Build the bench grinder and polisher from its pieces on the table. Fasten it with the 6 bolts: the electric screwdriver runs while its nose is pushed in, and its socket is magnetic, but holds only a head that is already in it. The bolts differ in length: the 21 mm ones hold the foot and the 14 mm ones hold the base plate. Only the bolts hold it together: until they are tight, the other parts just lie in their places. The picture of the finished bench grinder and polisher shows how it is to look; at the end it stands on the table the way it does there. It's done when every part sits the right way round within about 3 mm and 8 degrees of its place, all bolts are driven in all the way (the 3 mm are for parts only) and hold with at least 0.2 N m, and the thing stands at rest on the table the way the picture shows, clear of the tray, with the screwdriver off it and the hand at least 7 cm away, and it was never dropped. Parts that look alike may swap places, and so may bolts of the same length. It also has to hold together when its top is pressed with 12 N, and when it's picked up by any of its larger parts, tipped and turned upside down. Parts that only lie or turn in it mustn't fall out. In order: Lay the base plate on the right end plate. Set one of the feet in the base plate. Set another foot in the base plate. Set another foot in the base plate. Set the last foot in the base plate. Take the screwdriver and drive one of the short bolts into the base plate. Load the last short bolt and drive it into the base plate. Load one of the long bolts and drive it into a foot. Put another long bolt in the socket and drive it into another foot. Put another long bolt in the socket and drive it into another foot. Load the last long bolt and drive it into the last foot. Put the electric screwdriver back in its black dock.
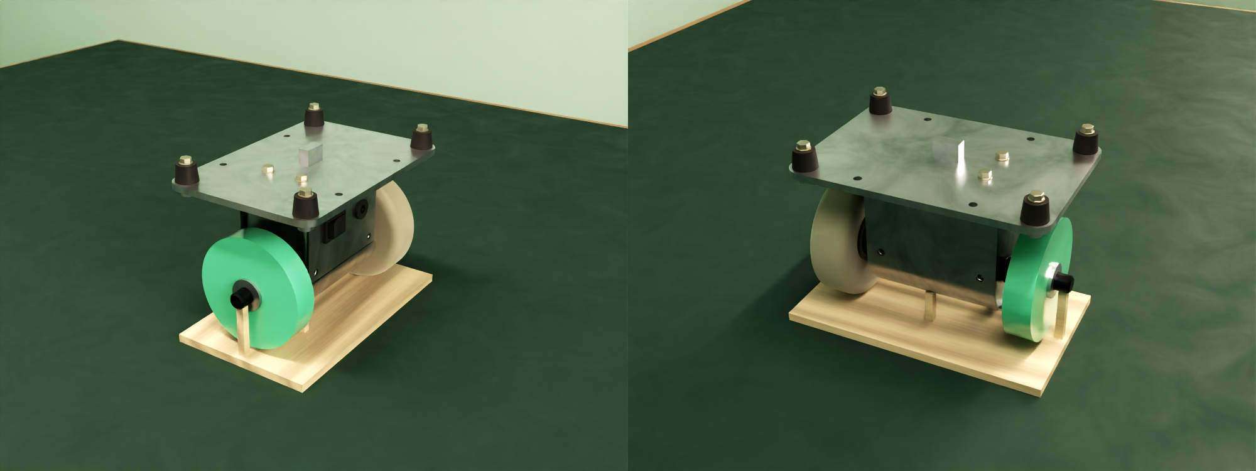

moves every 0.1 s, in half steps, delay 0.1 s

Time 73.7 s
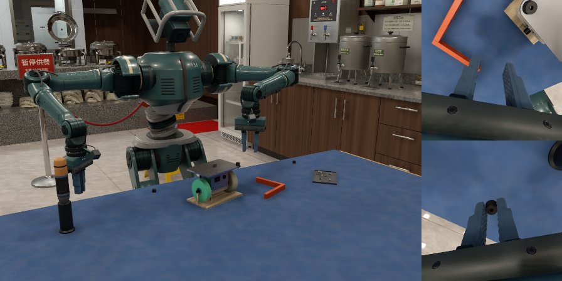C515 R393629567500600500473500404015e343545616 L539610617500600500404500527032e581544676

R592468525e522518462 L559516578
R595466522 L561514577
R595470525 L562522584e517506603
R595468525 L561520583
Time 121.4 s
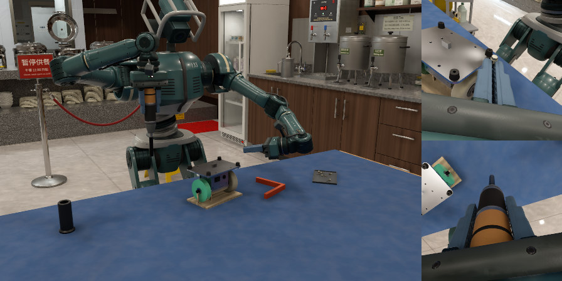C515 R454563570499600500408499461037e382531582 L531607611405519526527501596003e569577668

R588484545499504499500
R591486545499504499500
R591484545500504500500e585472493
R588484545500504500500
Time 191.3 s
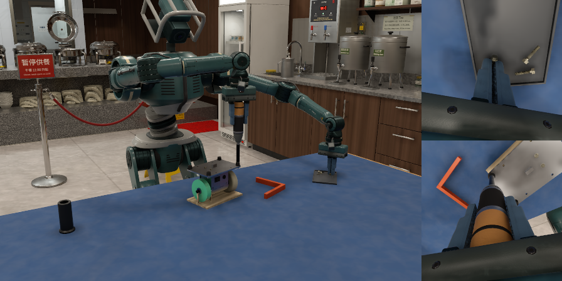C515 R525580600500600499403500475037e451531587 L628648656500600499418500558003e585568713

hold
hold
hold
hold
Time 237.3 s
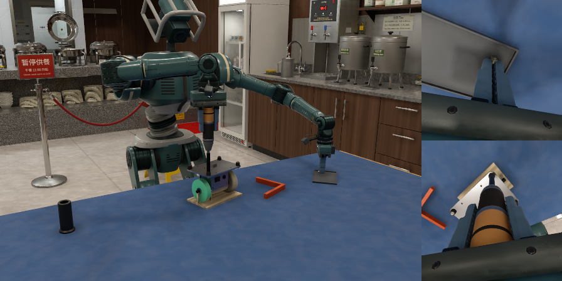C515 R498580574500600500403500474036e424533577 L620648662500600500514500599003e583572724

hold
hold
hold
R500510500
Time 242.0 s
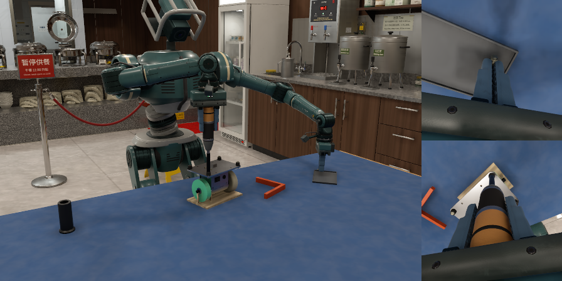C515 R498580574500600500403500475036e424538576 L618645661497600498512502599003e583570724

R503478503 L446448470489488526500
R508462512 L431446462485484532500
R516450521e518460508 L416446454485482537500
R529448530e528452513 L408452454485484540500
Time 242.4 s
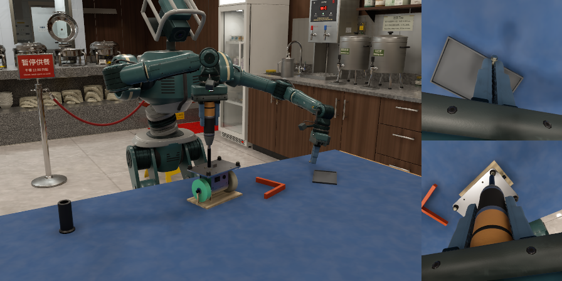C515 R499574576500600500403500474036e426536577 L605633653477597487500513599003e583567726

R539444540e539452516 L406454452485484540500
R548444554e547444525 L408456451486482542500
R556448563 L408456448488484543500
R561456569 L407458447491486543500
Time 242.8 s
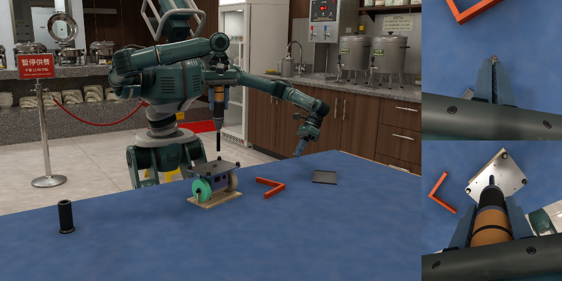C515 R508563585499600500403499475036e434525581 L584623642452583473482521596003e583568727

R565462570 L405460445491486543500
R563472570 L404462446491486543500
R559484566 L407462447492488542500
R551498557 L408462448493490544500
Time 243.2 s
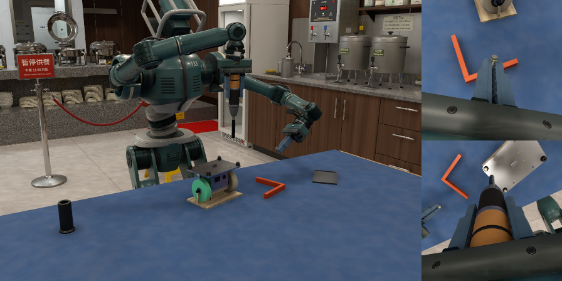C515 R522556601499600500403499474036e449519589 L564614630431562462466519592003e582573724

R544506546 L406466449495490545500
R532508533 L408474451493490544500
R519510521 L412482453495492542500
R507508510 L424490458496494538500
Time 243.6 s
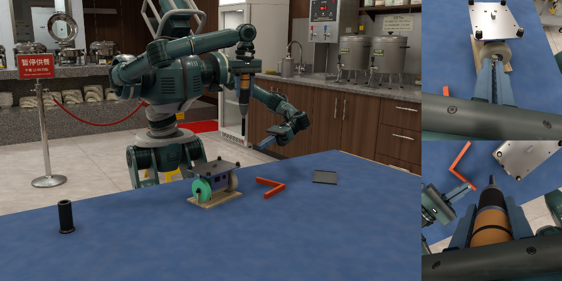C515 R531557610499600500403499475036e458518596 L543607619418534454454509589003e578583719

L438498467497496532500
R500498500 L459502478497498524500
L474504486498498515500
L488502492
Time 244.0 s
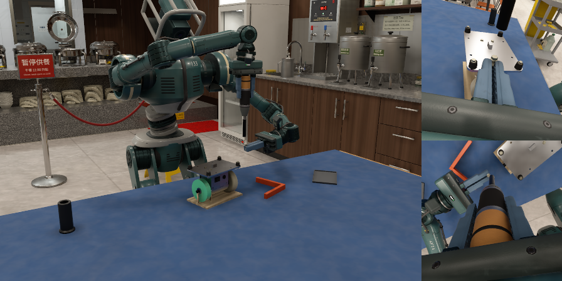C515 R531558611500600500403500475036e459519597 L532607612414514452451501587003e572593713

L496502498
L500502500500500500500
hold
hold
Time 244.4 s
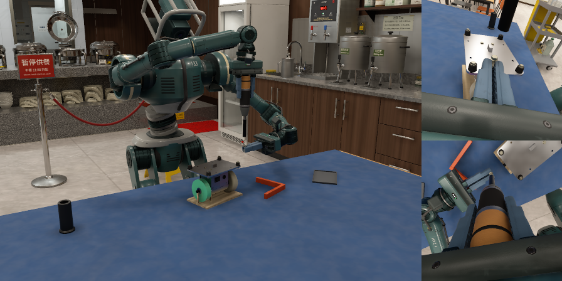C515 R531558611500600500403500475036e459519597 L531607611414513451451500587003e571594713

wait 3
R500502500
R500510500
R500520500
R500528500
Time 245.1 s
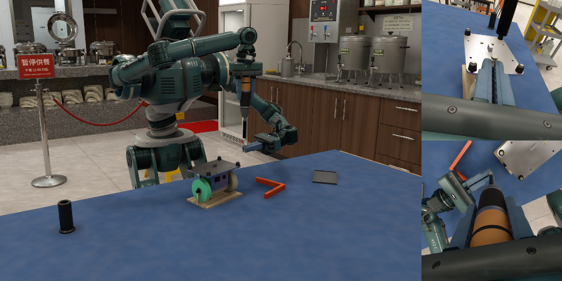C515 R531560611500600500403500475036e459520596 L531607611414513451451500587003e571594713

R500528500
R501522501
R501516501 L499498501
R500512500
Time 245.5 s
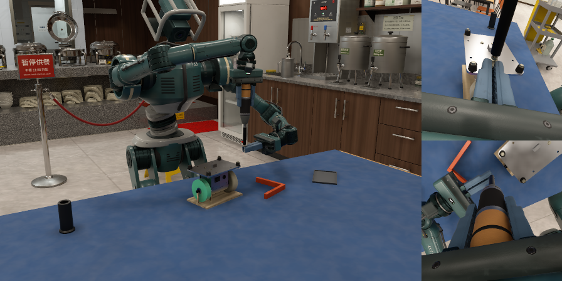C515 R532566611500600500403500475036e459523595 L531607611414513451451500587003e571594713

R499508501
R499510501
R500510500
R500510500
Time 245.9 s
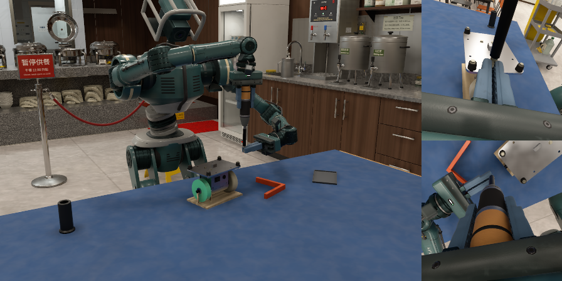C515 R531568611500600500403500475036e459524595 L531608611414514451451500587003e571594713

hold
hold
hold
hold
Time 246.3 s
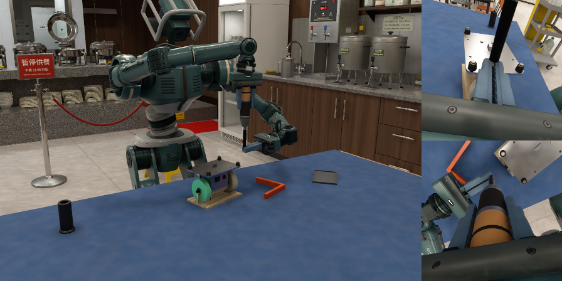C515 R532568611500600500403500475036e459524594 L531607611414513451451500587003e571594713

hold
hold
hold
hold
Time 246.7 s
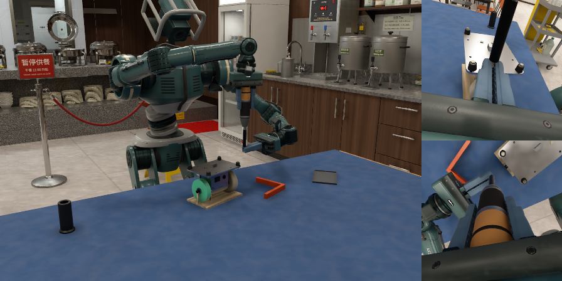C515 R532568611500600500403500475036e459524594 L531607611414513451451500587002e571594713

L500498500499500501515
L500498500499500501511
hold
hold
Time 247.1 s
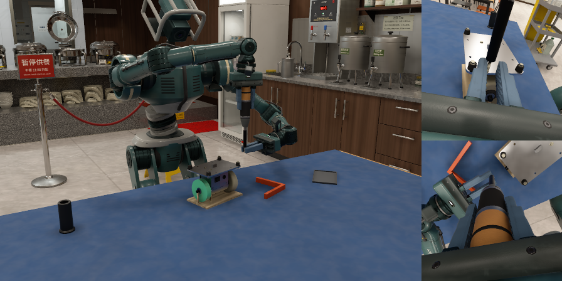C515 R532568611500600499403500475036e459524594 L531607611414513451451500587013e571594713

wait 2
R498498504 L501496499
R498494504 L503496500
R496488501 L510496505
R490480495 L515500511
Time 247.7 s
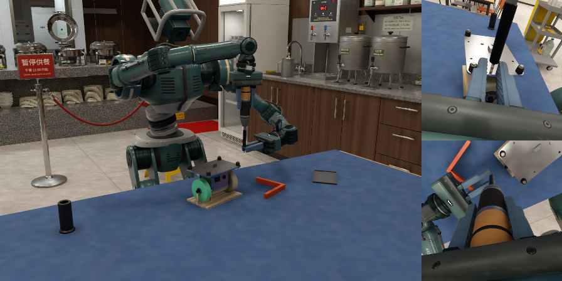C515 R531568611500600500403500475036e459524595 L531606611414512451451501587013e571594713

R475474490500500500504 L523498514
R461474487 L531492520
R444478480 L541486525
R431482473 L548482527
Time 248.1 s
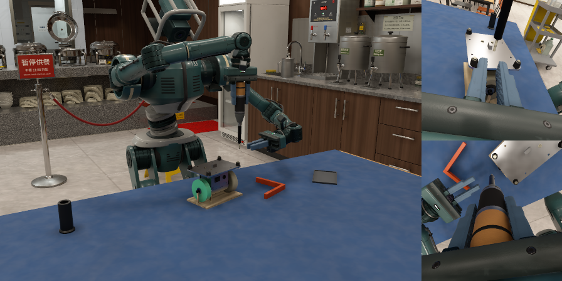C515 R525563609500600500403500474036e454522592 L537605615414513451451500587013e572592715

R420486467 L548482527
R414490464 L544482525
R413496465 L534486520
R411502467 L523490514
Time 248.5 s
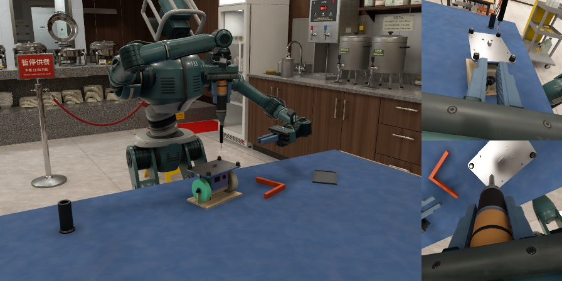C515 R507561601500600500403500475036e438521583 L547601621414513451450501587013e575588720

R415510468 L514494509
R421518469
R431522473
R444522480
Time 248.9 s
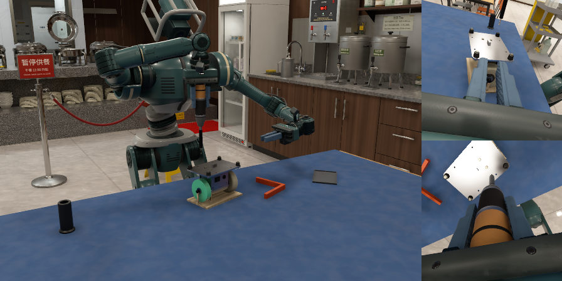C515 R489565594500600500403500475036e420525578 L550600622414513451451500587013e575586721

R461520487
R476518492
R488510495
hold
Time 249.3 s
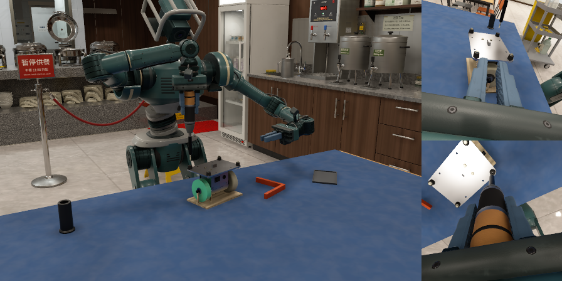C515 R482569591500600500403500475036e410528577 L550600622414513451451500587013e575586721

R499498501
hold
R500498500
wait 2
L500500500
R500498500
R501504501
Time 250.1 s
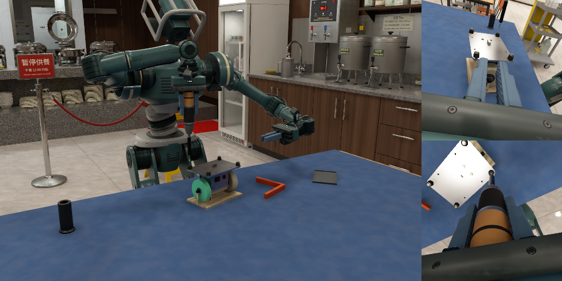C515 R481570591500600500403500475036e409529577 L550600622414512451451500587013e575586721

R500510503
R500512503
R501512501
R501510501
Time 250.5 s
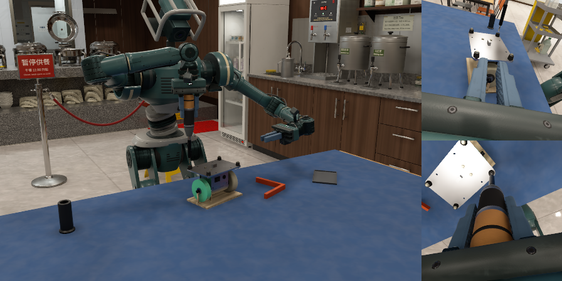C515 R482572591500600500403500474036e409530576 L550600622414513451451500587013e575586721

R500508500
R500504500e499496501
R500502500 Le503492500
R500500500
